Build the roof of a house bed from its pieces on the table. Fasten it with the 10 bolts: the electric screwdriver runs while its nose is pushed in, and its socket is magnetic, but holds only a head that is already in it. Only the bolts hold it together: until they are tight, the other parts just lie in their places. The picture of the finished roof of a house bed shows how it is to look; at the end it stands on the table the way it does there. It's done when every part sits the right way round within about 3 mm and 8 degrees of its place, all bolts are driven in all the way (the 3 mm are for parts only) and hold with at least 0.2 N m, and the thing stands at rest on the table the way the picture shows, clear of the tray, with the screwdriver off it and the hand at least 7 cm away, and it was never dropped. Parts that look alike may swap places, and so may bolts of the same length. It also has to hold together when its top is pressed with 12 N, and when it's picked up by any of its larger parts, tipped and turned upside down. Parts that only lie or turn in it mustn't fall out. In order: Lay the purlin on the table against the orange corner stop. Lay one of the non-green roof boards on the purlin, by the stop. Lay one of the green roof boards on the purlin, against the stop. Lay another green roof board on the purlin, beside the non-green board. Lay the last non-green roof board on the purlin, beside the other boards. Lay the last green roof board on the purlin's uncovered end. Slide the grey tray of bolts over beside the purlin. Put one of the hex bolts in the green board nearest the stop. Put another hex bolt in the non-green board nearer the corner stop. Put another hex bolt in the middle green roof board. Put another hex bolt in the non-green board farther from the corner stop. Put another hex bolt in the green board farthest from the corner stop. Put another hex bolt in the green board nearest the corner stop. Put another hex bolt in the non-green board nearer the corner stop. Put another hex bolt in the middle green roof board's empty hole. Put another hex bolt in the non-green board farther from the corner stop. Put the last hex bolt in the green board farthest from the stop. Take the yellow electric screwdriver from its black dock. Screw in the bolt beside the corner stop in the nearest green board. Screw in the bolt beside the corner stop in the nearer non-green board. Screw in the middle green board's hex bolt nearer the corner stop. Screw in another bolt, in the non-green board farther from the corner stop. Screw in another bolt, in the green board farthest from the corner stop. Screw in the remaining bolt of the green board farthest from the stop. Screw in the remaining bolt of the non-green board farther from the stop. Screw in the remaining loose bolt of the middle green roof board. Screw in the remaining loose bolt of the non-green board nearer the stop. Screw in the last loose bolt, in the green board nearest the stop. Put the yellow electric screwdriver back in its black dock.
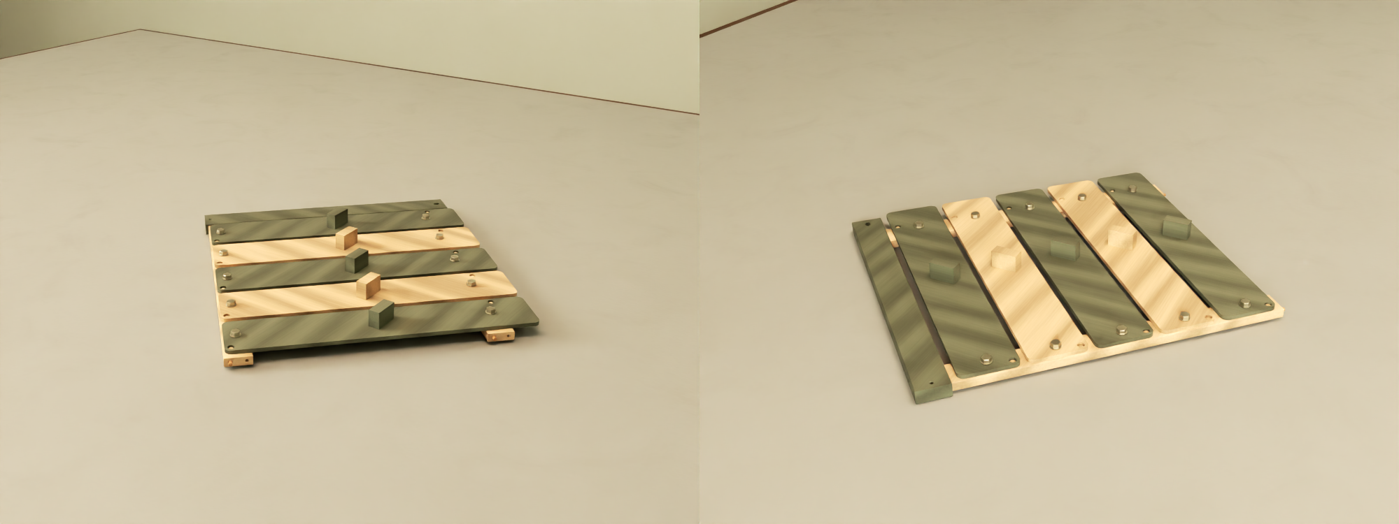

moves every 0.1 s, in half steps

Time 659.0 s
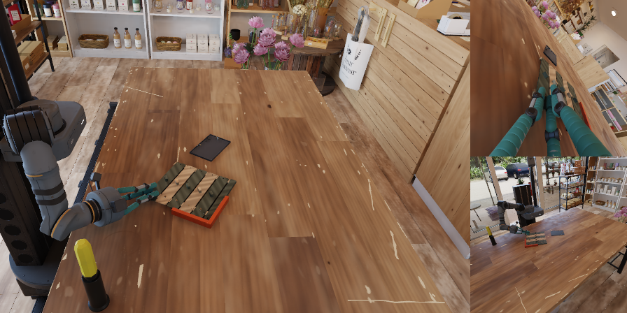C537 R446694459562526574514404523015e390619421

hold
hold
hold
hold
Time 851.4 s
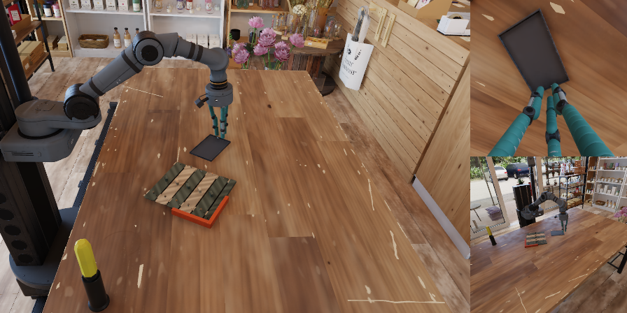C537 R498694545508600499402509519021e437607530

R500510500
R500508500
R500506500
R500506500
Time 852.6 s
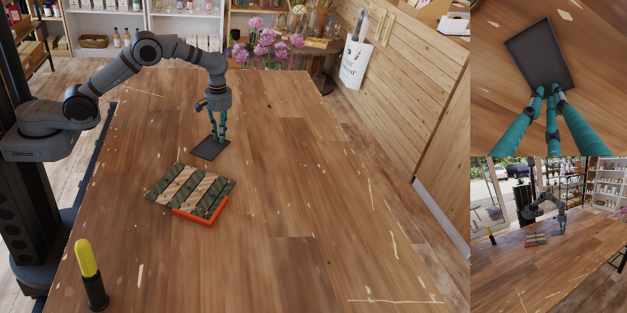C537 R498695540508600499402509519021e437606527

R499506485
R500504491
R500500496
R499496498
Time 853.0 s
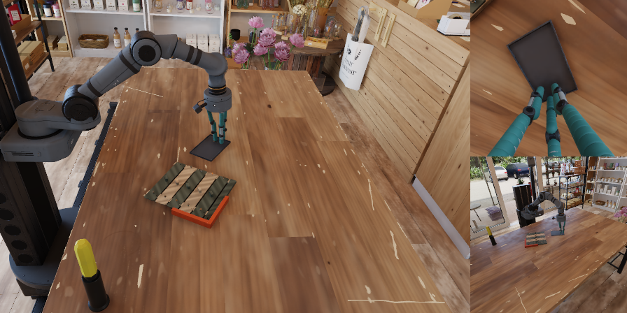C537 R497695538508600499402508519021e437605525

R500492500
R501486502
R501484502
R500486500
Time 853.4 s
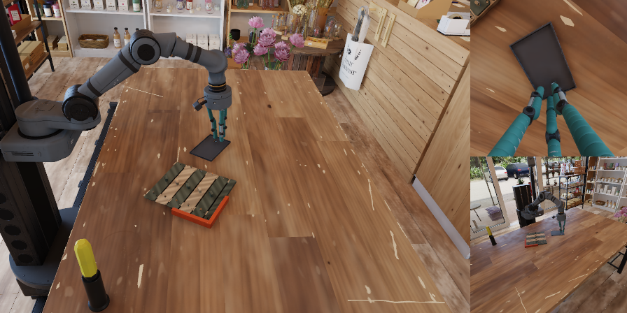C537 R497692538508600499402509519021e436604525

R500488500
hold
R500498500
hold
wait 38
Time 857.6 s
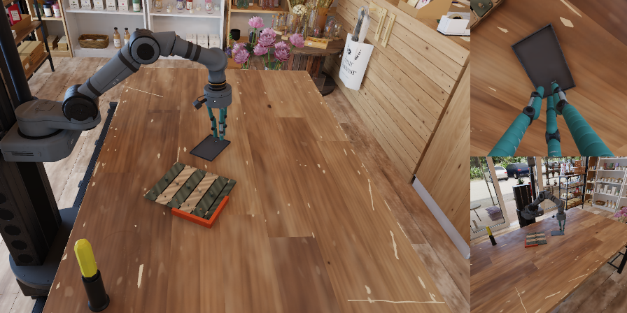C537 R497691538508600499402509519021e436604525

R500500500500500500495
R489502501499502503500
R476504502502502508500
R472504504503502510500
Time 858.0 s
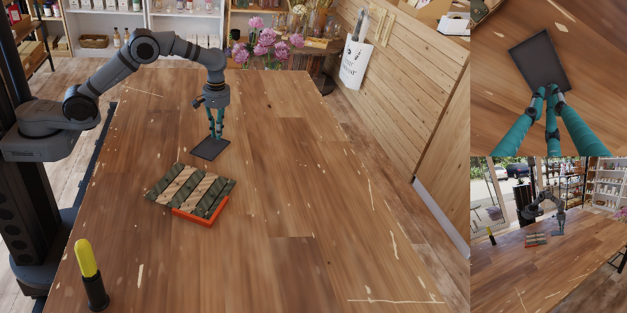C537 R494692539505600499402505520016e435603525

R476504502502504508500
R484504504501502506500
R490502503500502504500
R494502501
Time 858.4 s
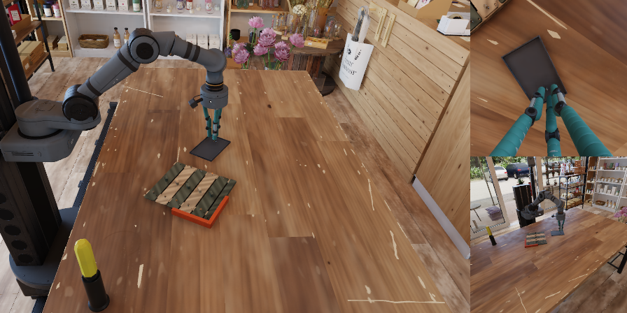C537 R491692539501600500403501522016e435603525

R496502500
hold
R500502500
hold
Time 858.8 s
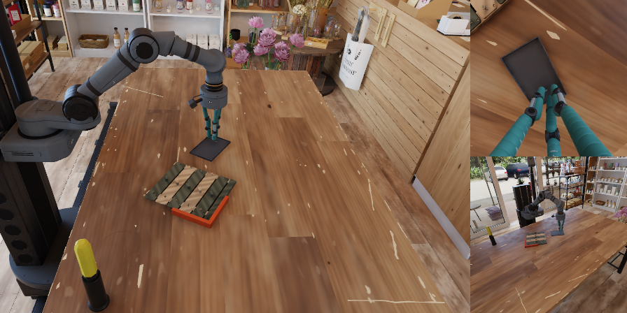C537 R490693539501600500403501522016e435603525

R500502500
R500502500
hold
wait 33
R500506500501502502500
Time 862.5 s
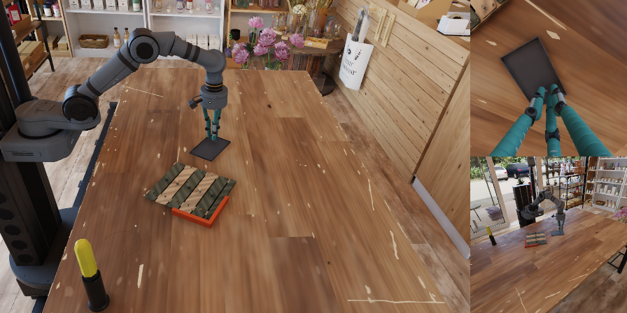C537 R490693539501600500403501522016e435603525

R500516500
R502520499498502501500
R500516500498502501500
R500510500
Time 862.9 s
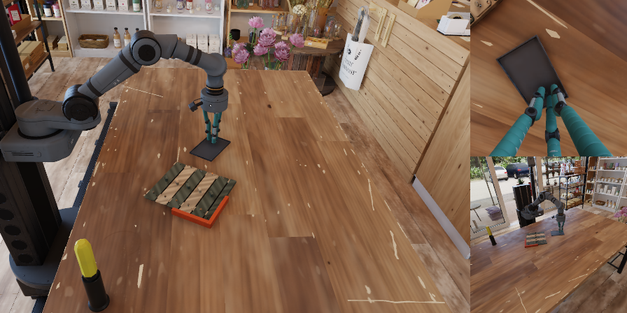C537 R490696539499600499403500524016e436605526

R499506498
R500504500
hold
hold
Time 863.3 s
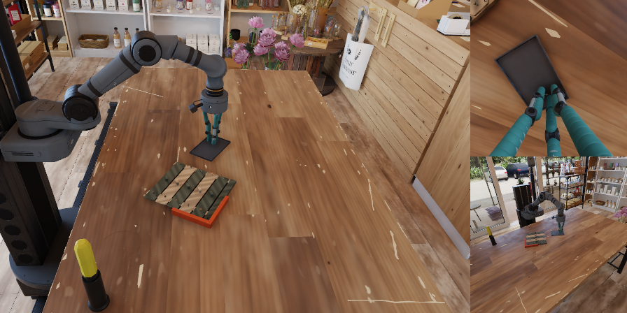C537 R490697539500600500403500524016e437605526

hold
R498502501
R498502501500500500492
hold
R500502500
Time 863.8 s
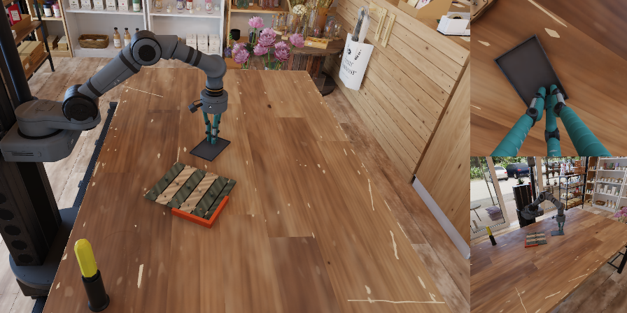C537 R490698540500600500403500524010e436605526

hold
hold
hold
R500498500
R500496500
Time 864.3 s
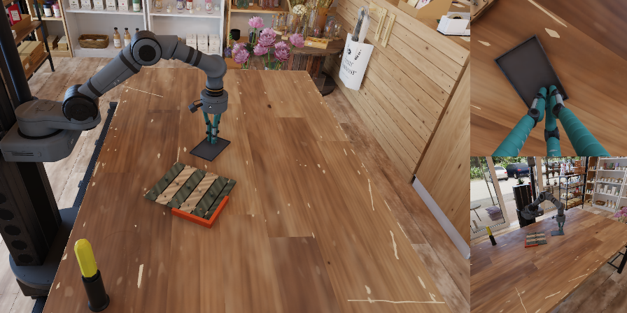C537 R490697539500600500403500524009e437605526

R499492498
R499488498
R502486499
R503486501
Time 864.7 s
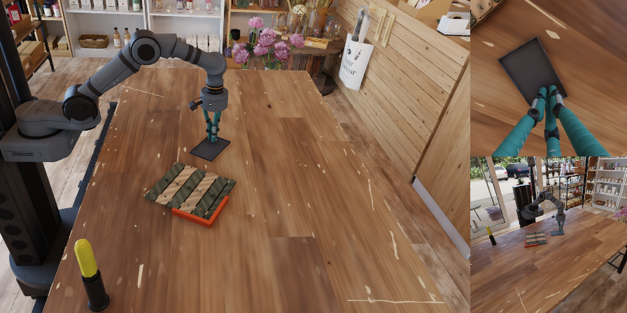C537 R490695539500600500403500524009e436604525

R498486501
R500488500
R500492500
R500496500
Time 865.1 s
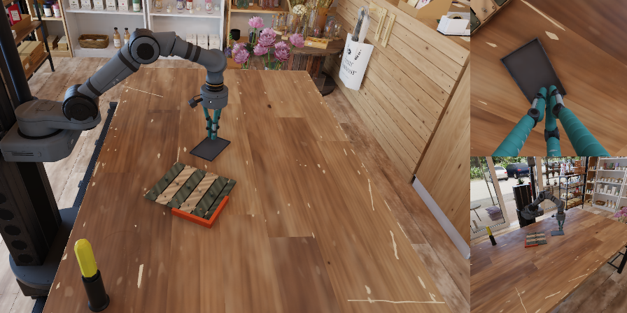C537 R490692539500600500403500524009e435604525

hold
hold
hold
hold
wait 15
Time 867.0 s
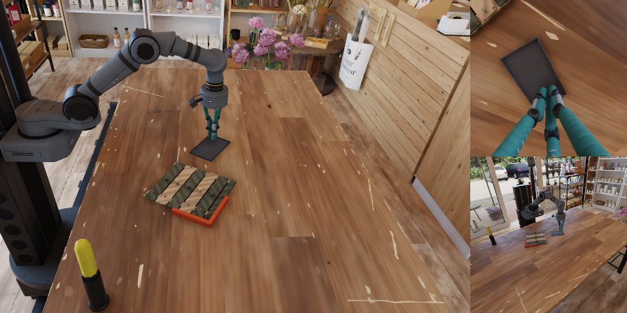C537 R490692539500600500403500524009e435604525

hold
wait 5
R499492498500498500500
R498476496497496499500
R492470486488484500500
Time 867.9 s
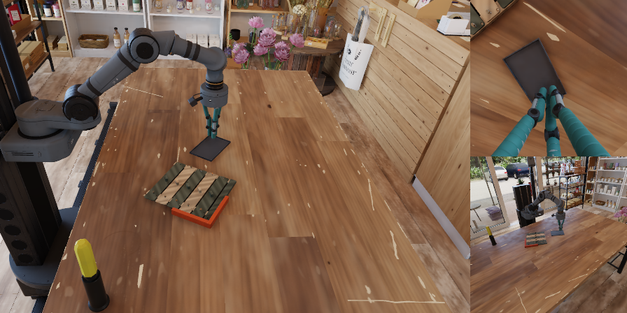C537 R490690539500600499403500523009e435603525

R483476473476464502500
R475486463466450505500
R472494461461444508500
R471496459460444510500
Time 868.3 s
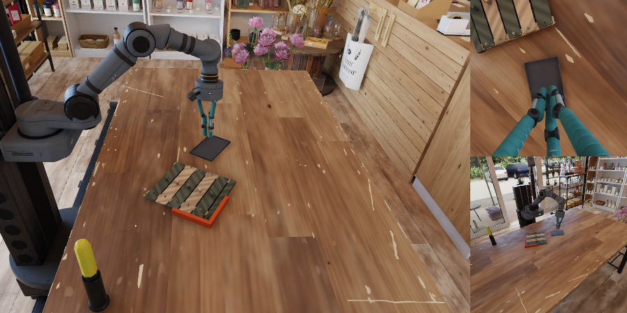C537 R485686531502597477401499489009e430600530

R470500457459444516500
R471500459457446521500
R470500462456450524500
R471498464458450528500
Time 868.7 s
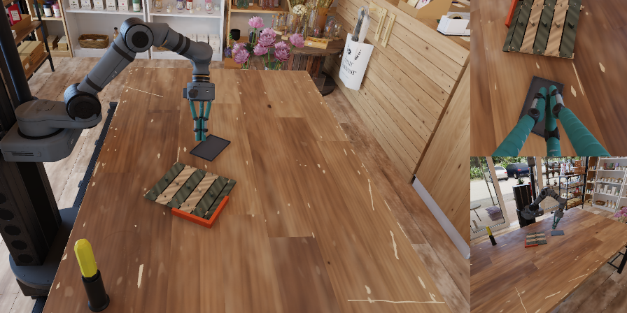C537 R479686522504586449415476454009e428599537

R472496461457452533500
R474496462456456536500
R472498461457458537500
R471498459457462542500
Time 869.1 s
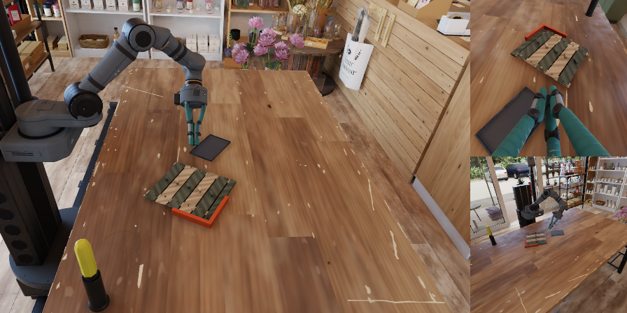C537 R473685514506567426445441442009e427601544

R472496458456464545500
R476498461456468545500
R474498462455472547500
R476504465461480544500
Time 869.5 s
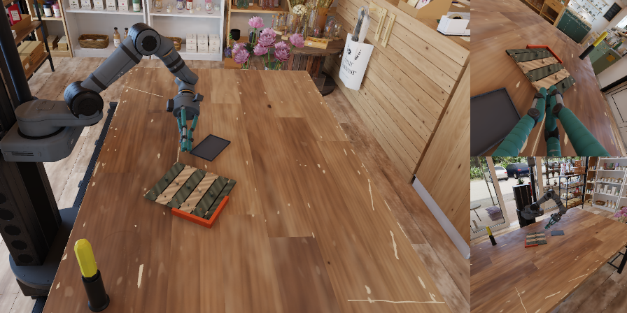C537 R467685505508542410484411457009e431608551

R479516470467486536500
R486526478478490526500
R492528490489496513500
R497522499497500504500
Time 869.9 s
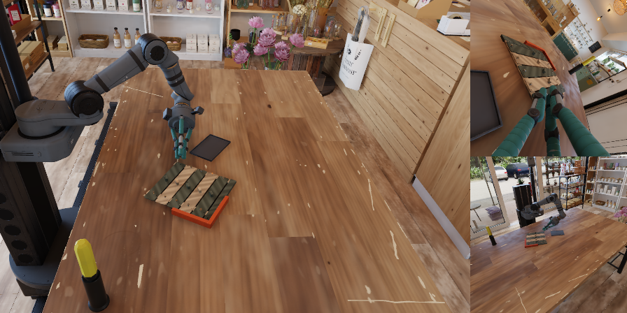C537 R464689500508527404506404474009e435618555

R500514500
R499510498
R499508498
hold
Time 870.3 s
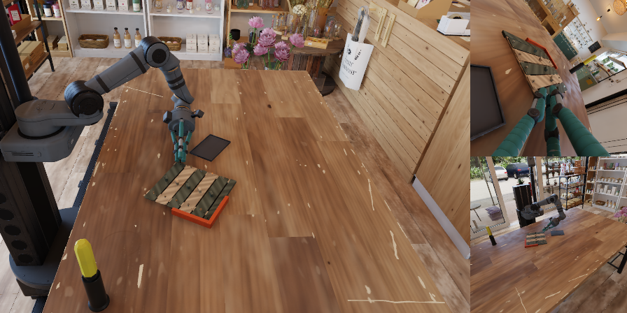C537 R464692500508527404506404474009e436620556

hold
R501502502
R499502503
hold
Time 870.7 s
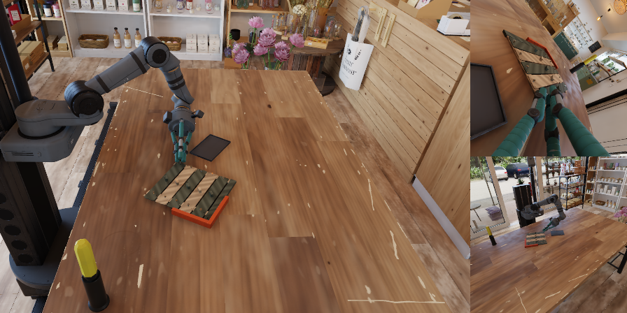C537 R464692500508527404506404473009e436620556

hold
hold
hold
hold
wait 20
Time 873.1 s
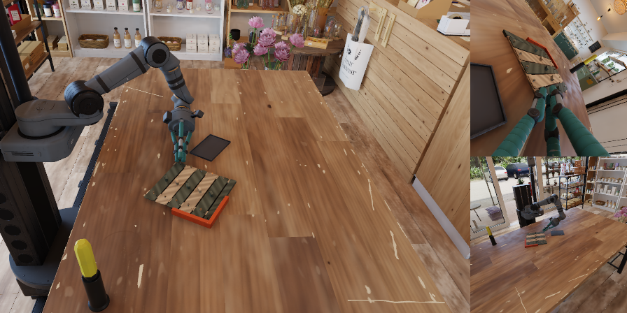C537 R464692500508527404506404473009e436620556

hold
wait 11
R500502500
R501504497
R501504497
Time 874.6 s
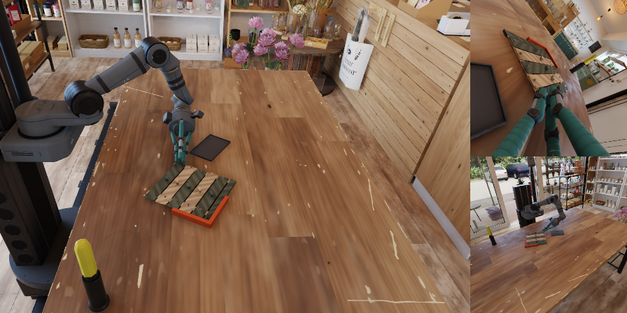C537 R464693500508527404506404473009e436620556

hold
R500502500
R500504500
R499504498
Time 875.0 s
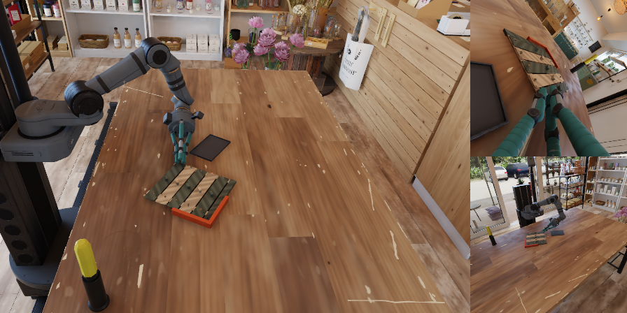C537 R464694500508527404506404473009e436621556

R499504498
hold
R500500500
hold
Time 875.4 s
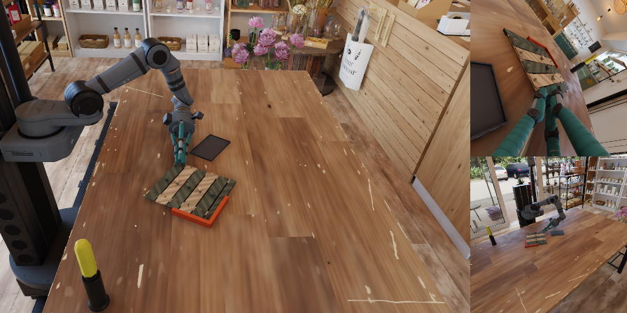C537 R464694500508527404506404474009e437621556

hold
hold
hold
hold
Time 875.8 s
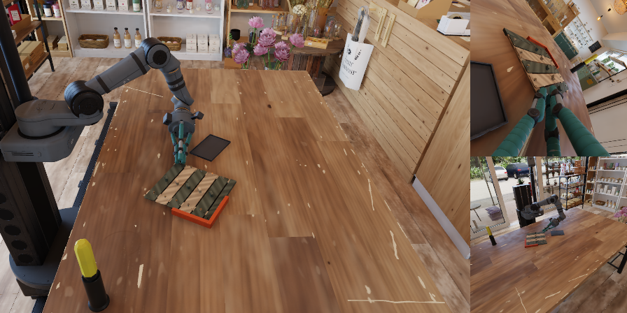C537 R464694500508527404506404473009e437621556

hold
hold
hold
hold
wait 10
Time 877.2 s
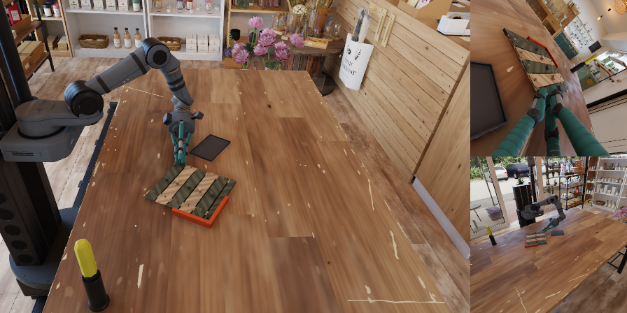C537 R464694500508527404506404473009e437621556

hold
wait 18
R501498502
hold
R501500502
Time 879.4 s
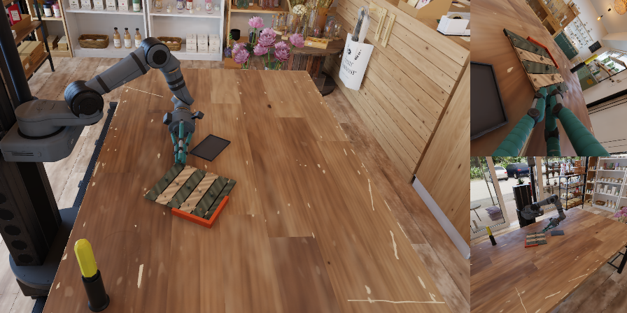C537 R464693500508527404506404473009e436621556

hold
R500502500
R500504500
hold
R500502500
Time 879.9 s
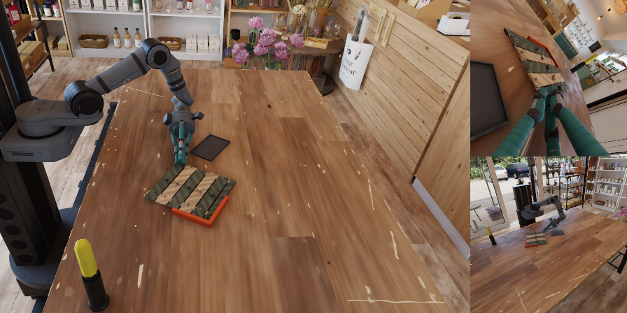C537 R464694500508527404506404473009e437621556

R500504500
hold
hold
R500500500
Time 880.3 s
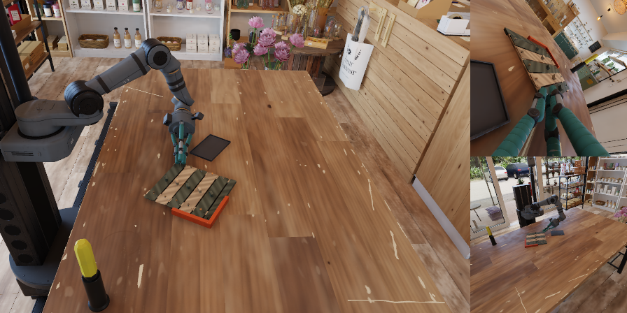C537 R464694500508527404506404474009e437622556

hold
hold
hold
hold
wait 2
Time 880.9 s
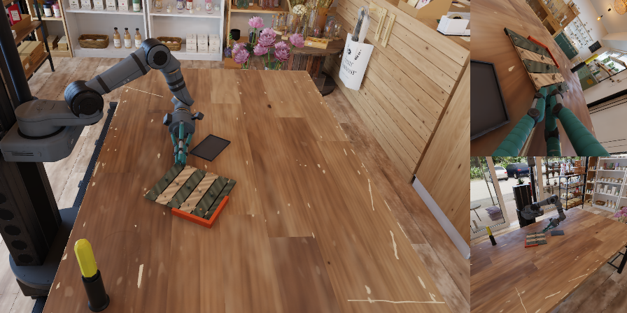C537 R464694500508527404506404473009e437621556

hold
hold
hold
hold
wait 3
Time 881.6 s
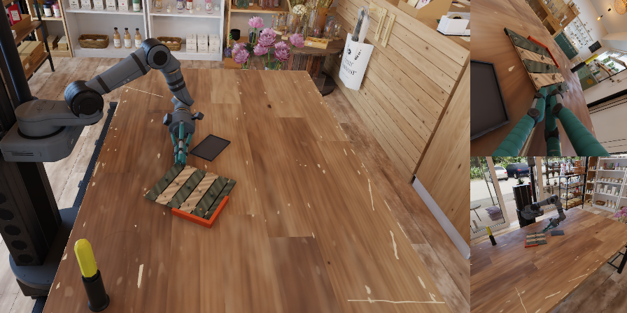C537 R464694500508527404506404473009e437621556

hold
hold
hold
hold
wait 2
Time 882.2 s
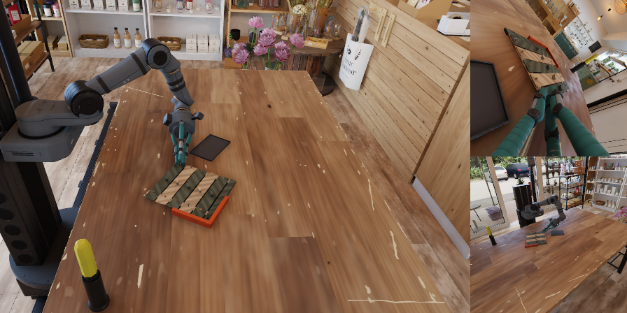C537 R464694500508527404506404473009e437621556

hold
hold
hold
hold
hold
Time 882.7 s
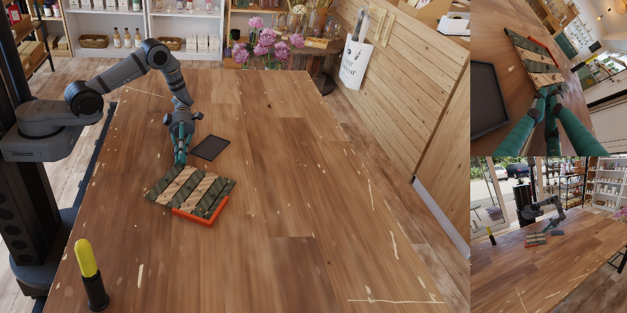C537 R464694500508527404506404473009e437621556

hold
hold
hold
hold
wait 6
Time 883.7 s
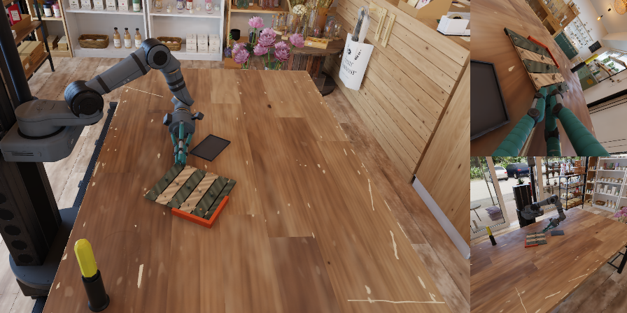C537 R464694500508527404506404473009e437621556

hold
R500500500500500500506
hold
hold
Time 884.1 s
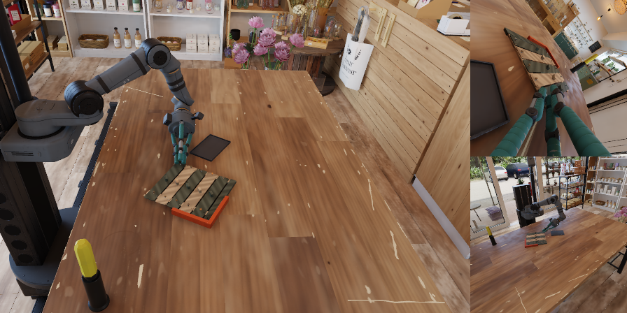C537 R464694500508527404506404473015e437621556

hold
hold
hold
R500498500
